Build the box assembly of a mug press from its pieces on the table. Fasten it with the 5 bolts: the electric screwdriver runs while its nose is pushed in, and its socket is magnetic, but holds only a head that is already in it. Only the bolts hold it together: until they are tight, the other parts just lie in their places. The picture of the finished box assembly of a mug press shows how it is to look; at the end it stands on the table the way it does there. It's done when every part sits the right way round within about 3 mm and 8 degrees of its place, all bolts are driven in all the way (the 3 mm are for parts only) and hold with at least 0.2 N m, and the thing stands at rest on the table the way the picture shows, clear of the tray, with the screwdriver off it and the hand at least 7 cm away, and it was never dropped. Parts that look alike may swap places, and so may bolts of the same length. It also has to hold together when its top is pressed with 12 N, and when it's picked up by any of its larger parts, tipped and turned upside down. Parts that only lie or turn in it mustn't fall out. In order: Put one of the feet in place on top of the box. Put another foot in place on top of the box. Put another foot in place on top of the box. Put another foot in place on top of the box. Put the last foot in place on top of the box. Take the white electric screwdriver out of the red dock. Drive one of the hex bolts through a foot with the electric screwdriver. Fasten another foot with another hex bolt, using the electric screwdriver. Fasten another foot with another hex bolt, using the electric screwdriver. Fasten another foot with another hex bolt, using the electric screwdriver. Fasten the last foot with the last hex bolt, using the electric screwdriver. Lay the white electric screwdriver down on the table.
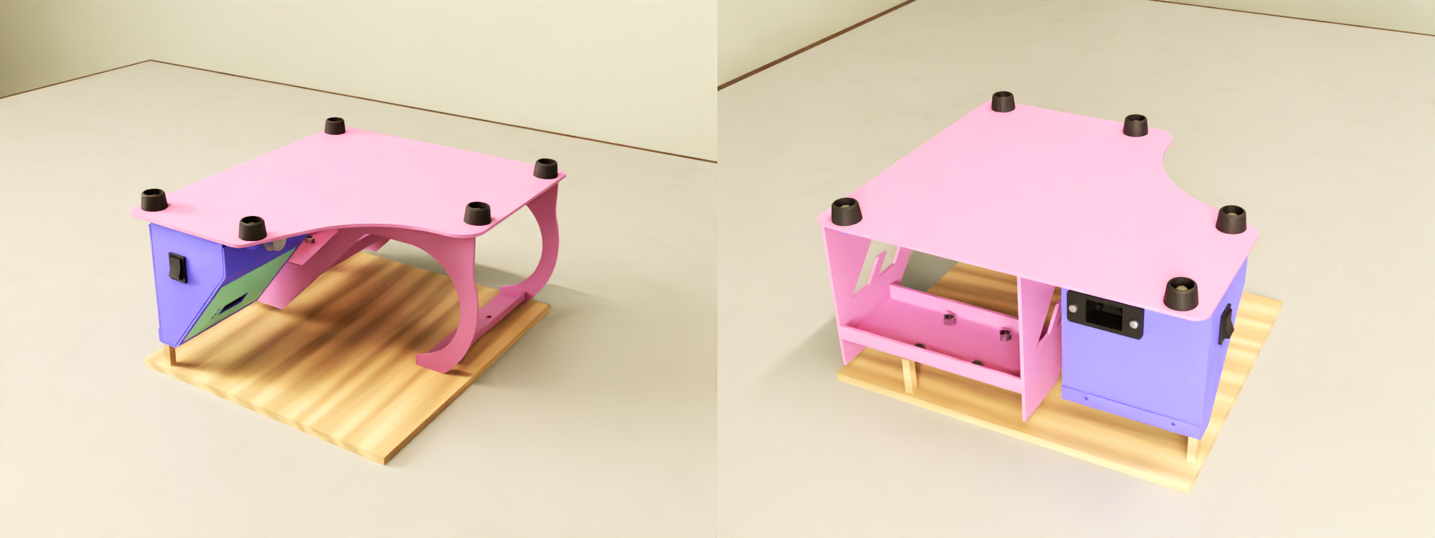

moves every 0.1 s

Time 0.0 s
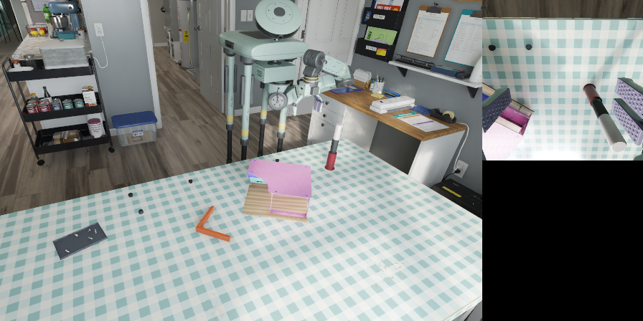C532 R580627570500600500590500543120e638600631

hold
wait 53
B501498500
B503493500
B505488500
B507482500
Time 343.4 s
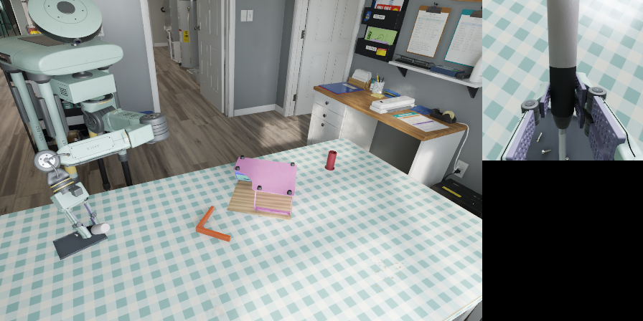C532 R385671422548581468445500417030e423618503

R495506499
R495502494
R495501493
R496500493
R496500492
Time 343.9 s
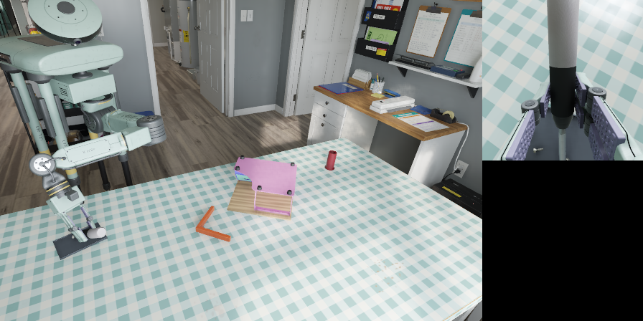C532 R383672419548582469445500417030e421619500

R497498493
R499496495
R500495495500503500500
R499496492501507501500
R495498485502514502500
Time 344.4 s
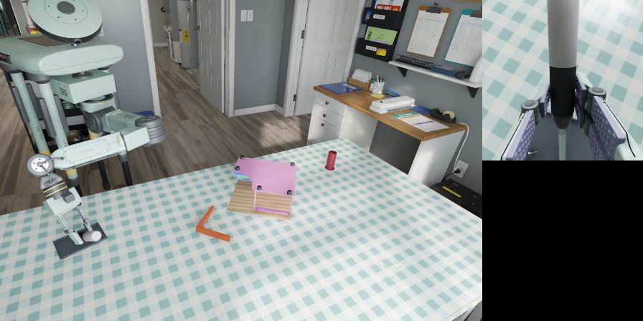C532 R382671415545583466439501421030e420619498

R489500477502523503500
R483500473502530502500
R478498473500532501500
R475496475498532501500
R475495481496531500500
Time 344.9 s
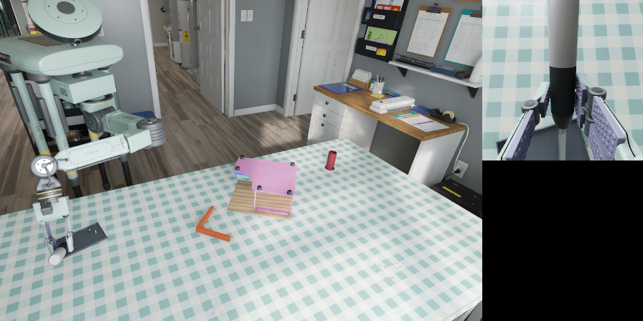C532 R371671402519585450406500465030e420621499

R478494487496527499500
R484493493496520499500
R490494496497512499500
R495496499498505500500
hold
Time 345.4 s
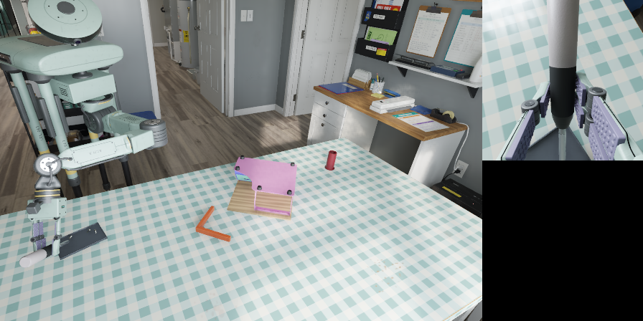C532 R364669399506582443401500490030e422623501

hold
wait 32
R499499501500501500500
R492501504500506500500
R485503508500511500500
R482503510500512500500
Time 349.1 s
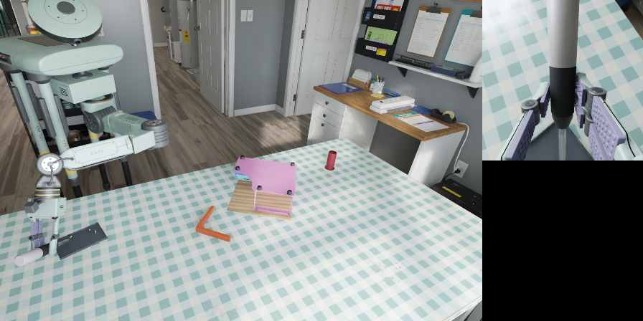C532 R361670401501582443400500498030e423624502

R484502510500511500500
R489504508500508500500
R495505504
R499503501
hold
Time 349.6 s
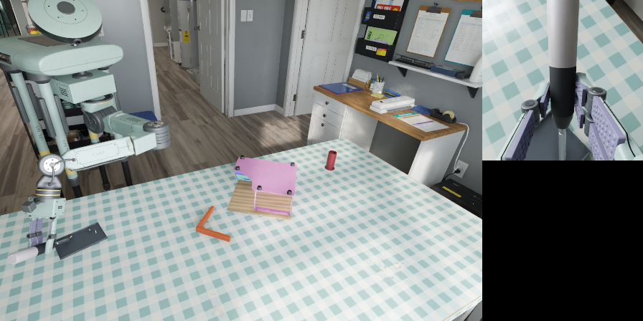C532 R356672404495582443400500509030e424626503

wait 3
R500499501
R500499503
R500499505
R501499507499498497500
R502499508499496494500
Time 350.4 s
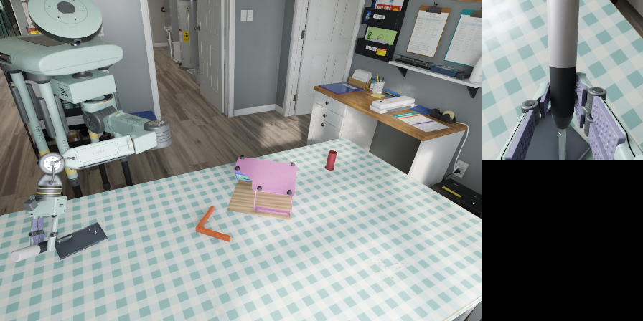C532 R357672406497582443400502508030e425625504

R499499508499497492500
R495499508500498492500
R490499508500505493500
R486498508499514495500
R487499508499516496500
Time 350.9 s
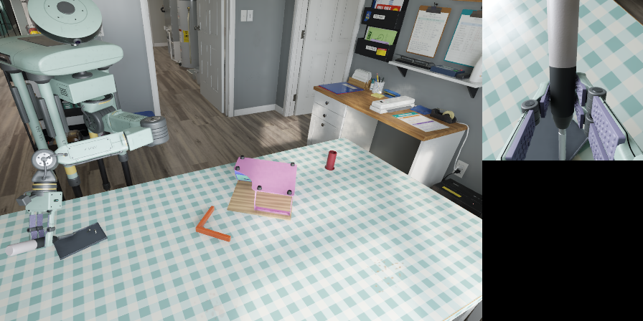C532 R353672411504581441402515514030e423621502

R491499508499511495500
R500499510498503491500
R508500512496495488500
R511500514495491486500
R511500514494490485500
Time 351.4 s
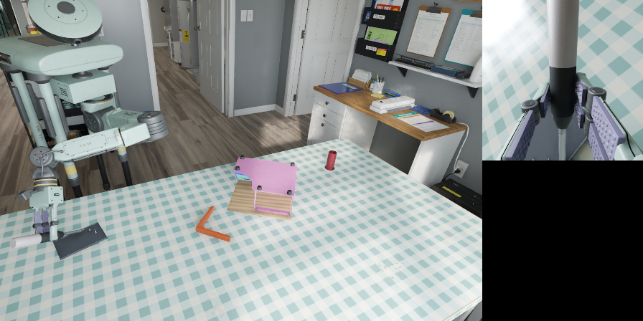C532 R355672417519574436408536513030e422616502

R511500513494491485500
R512499512494491485500
R511498511495491487500
R508498510495492489500
R507499507497493492500
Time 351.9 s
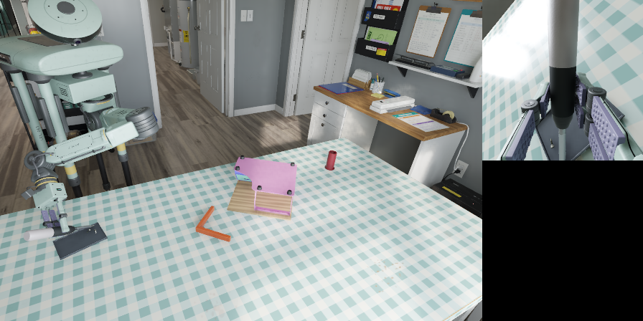C532 R361672423545559433418557495030e415610495

R506501504499493494500
R504504501503495495500
R501507499506498496500
R500508498507500497500
R501507498506500497500
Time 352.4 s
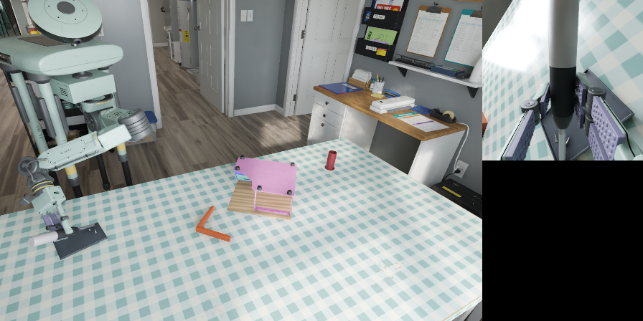C532 R362675423554560441423564495030e410610490

R500504499
hold
hold
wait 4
R501501501500502503500
R499501501502506507500
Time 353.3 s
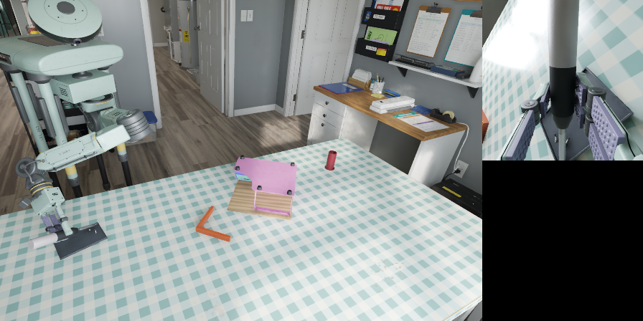C532 R362676422553562442423564497030e410610490

R498501502504511512500
R498500503506516517500
R499500503508517521500
R500499501509516523500
R502499500510515524500
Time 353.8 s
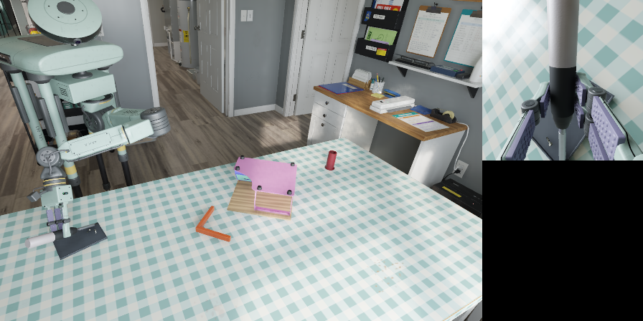C532 R361676423521580443411539523030e425615508

R502499500510515524500
R502498501509514524500
R503498500510514524500
R503498500510514524500
R504499500510514524500
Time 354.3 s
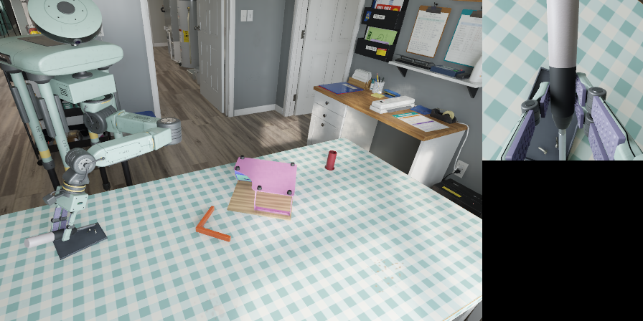C532 R361675423465588466415486551030e433631518

R504500500510514524500e496541493
R503501500511515524500
R502501500511515524500
R502501500510514524500
R502501500510513522500
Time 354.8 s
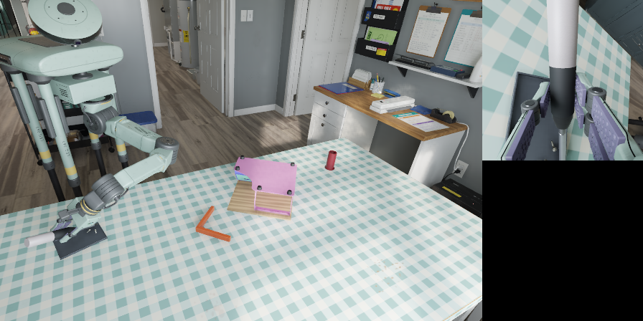C532 R362676423429570495442445561030e428650511

R502501500508511517500
R502500500504507511500
R501498498500503503500
R500497497497498495500
R499497495495494487500
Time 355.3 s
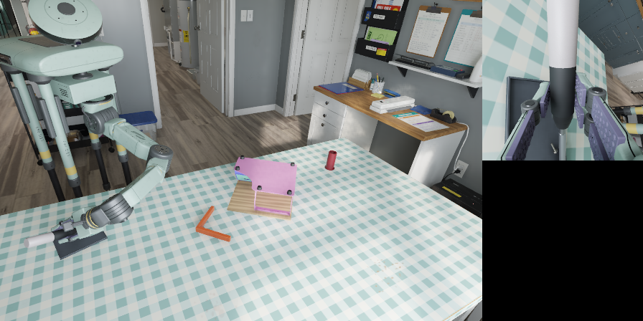C532 R362676422417556509460431560030e423653505

R500497492493490481500
R501496491491486475500
R502496491489483473500
R503493492487481473500
R503492493487483477500
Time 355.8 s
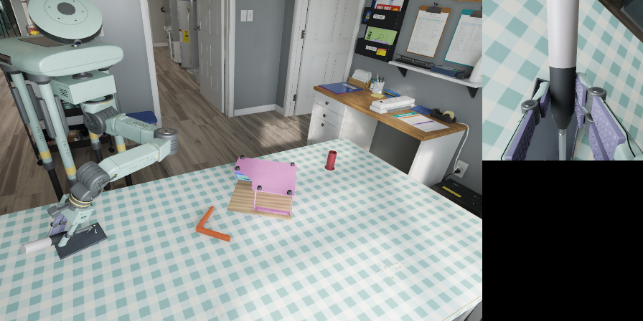C532 R362674417452584477421469553030e430635512

R503493496490488484500
R503495498494493491500
hold
R500498500
hold
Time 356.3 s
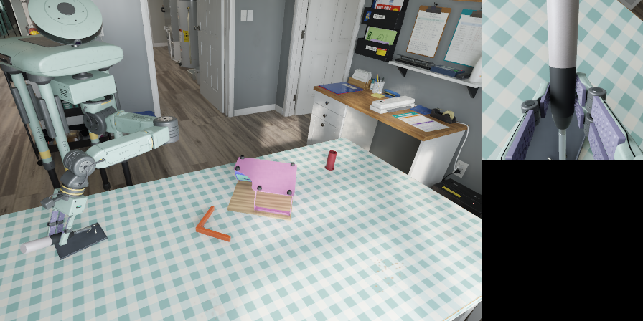C532 R363672416469588463412487545030e431626514

hold
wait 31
R498498503499502500500
R493497510496507499500
R488496519494513499500
R483494529491519498500
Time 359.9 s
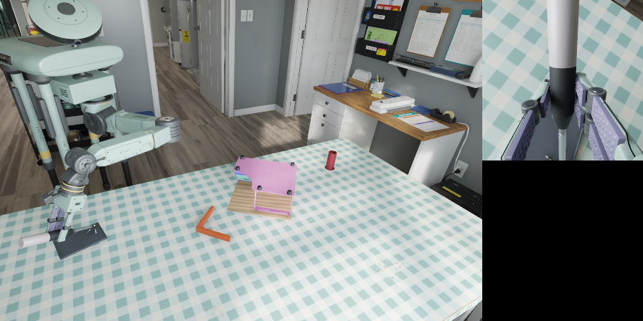C532 R360672420466586462417491555030e432627517

R482494532490521498500
R485496528492517499500
R491499518495512500500
R497502507
R502503499
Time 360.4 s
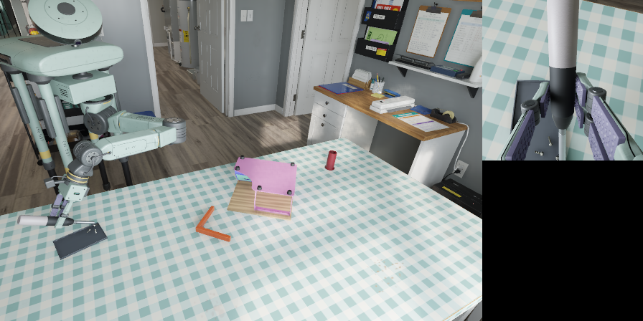C532 R355671432457582462434500575030e436632526

R504501495
R504498494
R502494496
R501493496500498500500
R503495490500492499500e498495494
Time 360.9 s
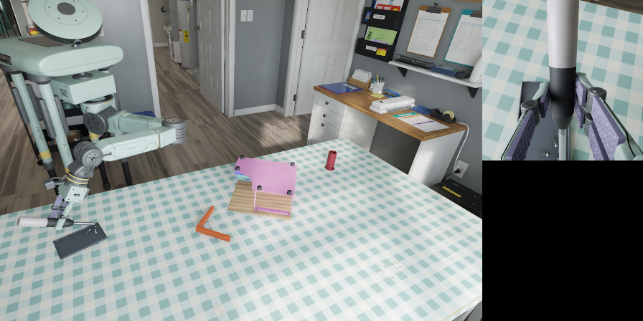C532 R356669429457582462433500574030e435632525

R506498482500486499500
R511499476500479500500
R514498475499476500500
R512498481498481500500
R508498488499488501500
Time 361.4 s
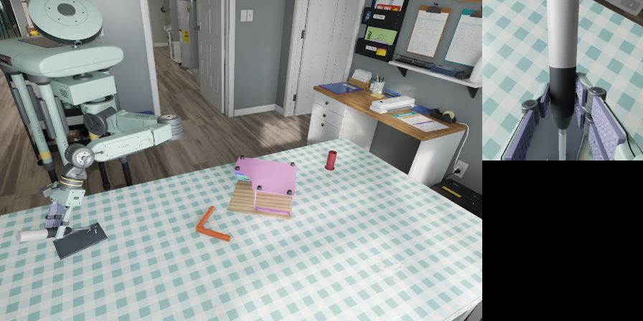C532 R360669419472582451413501550030e433625520

R504499495499495501500
hold
hold
hold
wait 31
R500499502
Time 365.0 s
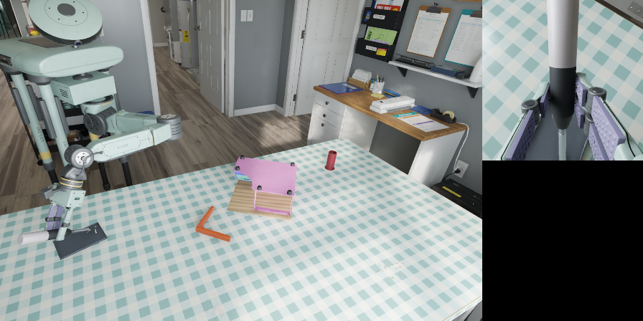C532 R362669417475582448410500544030e433625519

R498499509500504500500
R496500518500508500500
R496502523500509500500
R496504523500509500500
R499505513500506500500
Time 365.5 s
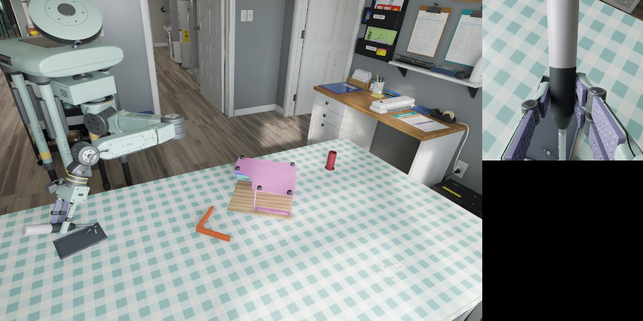C532 R360670425470582451416501553030e436628526

R502504502
R503502497
R504498497
R503495497
R502492495499498500500
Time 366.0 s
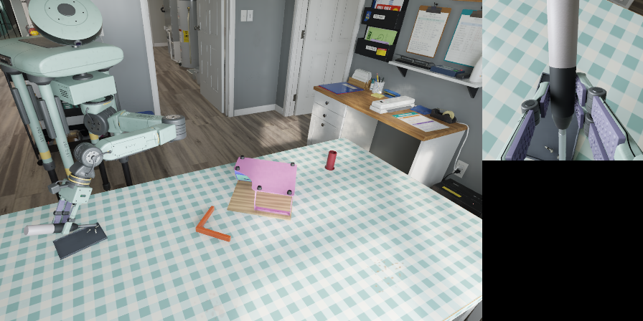C532 R362671425468582452417500556030e436629526

R505493486500491500500
R510494477500484500500
R511496478500485500500
R508497484499488500500
R505498492499493500500
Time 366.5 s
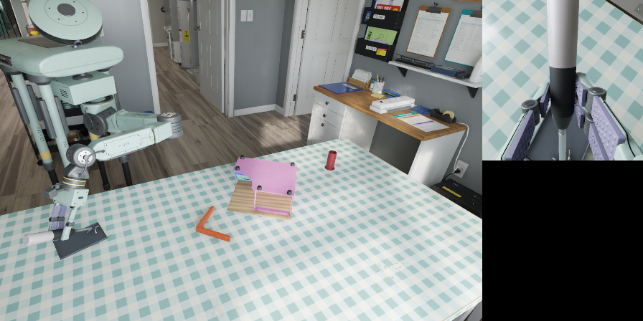C532 R365669416479582447407500537030e433624520

R502498498
hold
hold
hold
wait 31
R499500503500501500500
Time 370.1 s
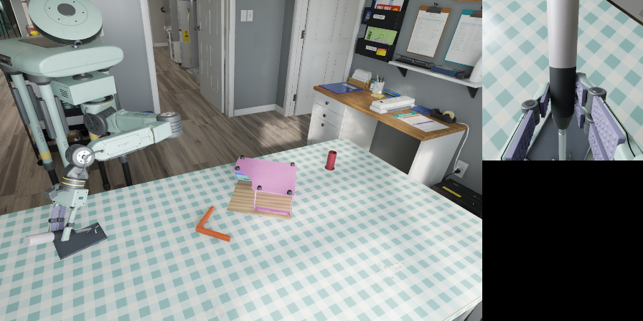C532 R366668415480582446406500535030e433623520

R496502508500506500500
R494504513499509500500
R494504513499508500500
R496505510500506500500
R499506506
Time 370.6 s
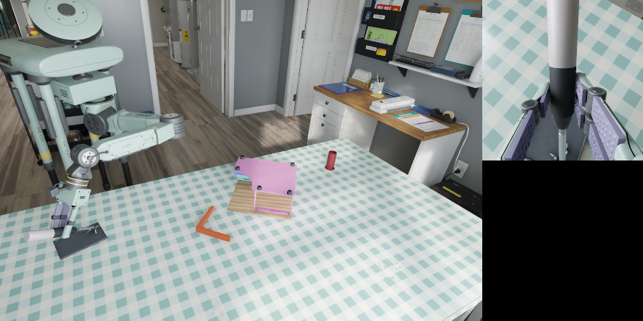C532 R364671421473582449412501547030e435626524

R501505503500502501500
hold
R500500500500500500500
hold
hold
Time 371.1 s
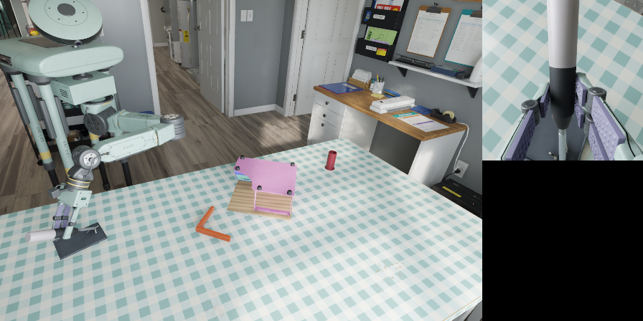C532 R364672421473582449412500548030e435627524

hold
R500499500500501502500
R500500500503504505500
R500501499506507509500
R500501499508511513500
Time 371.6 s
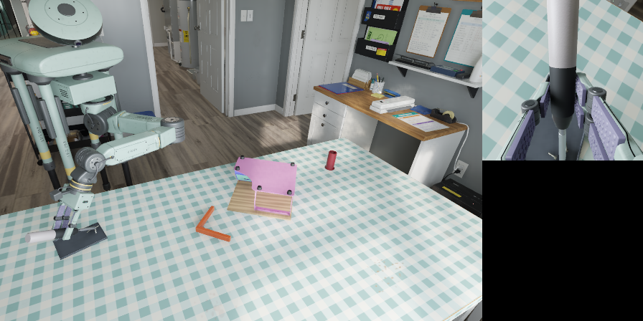C532 R364672421462582458417489554030e435630524

R500501499509513516500
R501501501510513518500
R501500501509513518500
R501499501508513518500
R501498500507512519500
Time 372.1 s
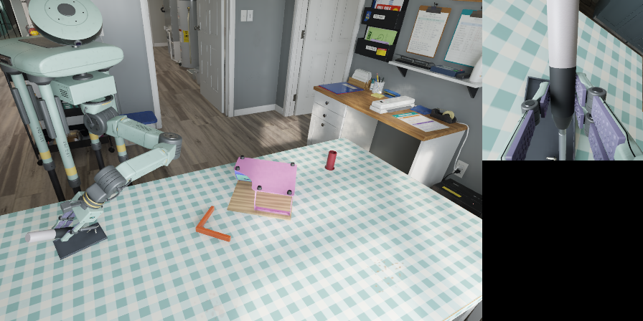C532 R364673421429569486442454567030e432645517

R503498500506509518500
R506499499505502514500
R511500498503490506500
R517500498501480501500
R521499500499476500500
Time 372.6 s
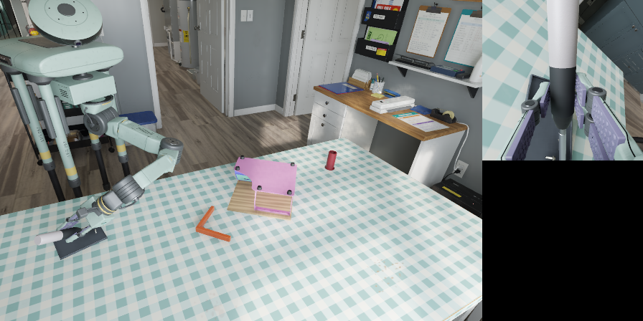C532 R370673420421558479441441556030e431653519

R523498502499476501500
R522498503499477501500
R521499504500477501500
R518500506500478501500
R515501505502482501500
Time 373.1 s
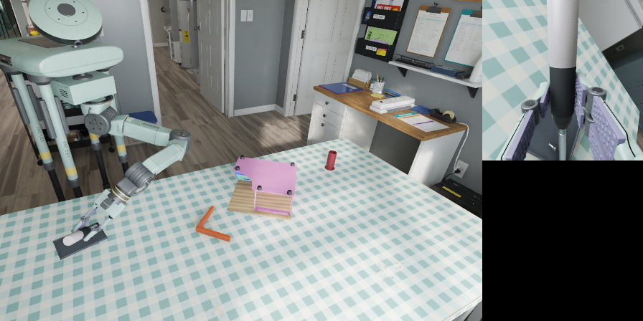C532 R381673422436557448425440527030e437653540

R508505501505491501500
R502507498508498502500
R500507499507500502500
R499505501505500501500
hold
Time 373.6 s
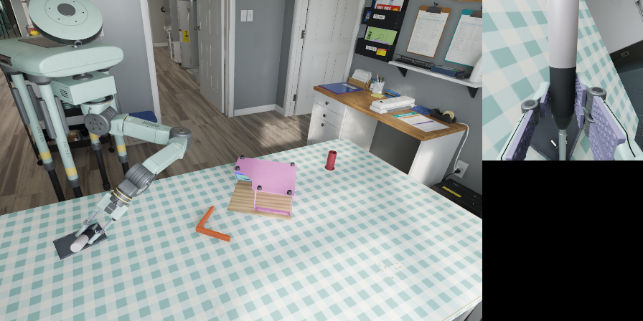C532 R382675421438561450425436517030e438650539

hold
hold
hold
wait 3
R500501502501498498500
R501501502503494493500
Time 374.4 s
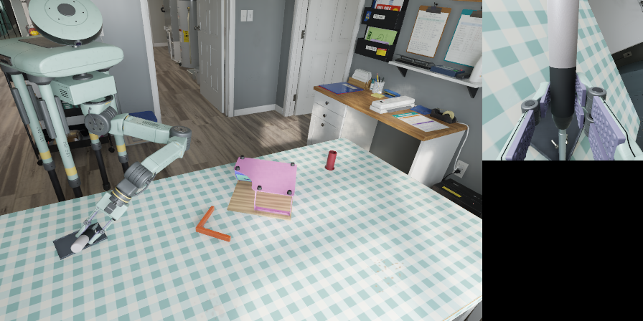C532 R383676421441563450423438513030e438648539

R503500502505489487500
R504500503506485482500e502444499
R502499503507484478500
R499499503509485475500e489431476
R497500502509487475500
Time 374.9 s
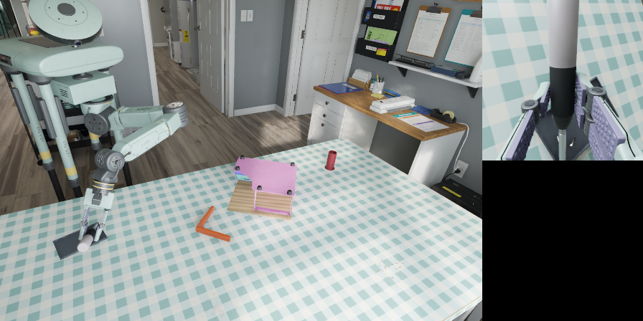C532 R384675421483584448405471485030e437619535

R497499501509487474500e477448459
R498499500509486474500e477471453
R498499500509486474500e477491448
R497500500509486475500e476502446
R497500501509486475500e470500445
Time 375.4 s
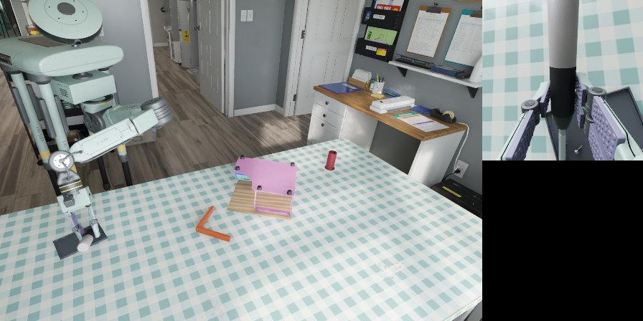C532 R383675421536586463410521461030e424606511

R497500501509486475500
R498500500509486474500
R498500499509486475500
R498500500508486475500e450500455
R498499500507487477500
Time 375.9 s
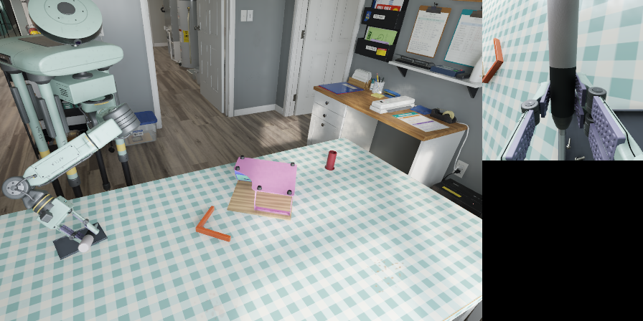C532 R383676421578562489442563448030e401604485

R497498500505490482500
R498498500503495490500
R500496498500499498500
R501496496498503506500
R501497494497506514500
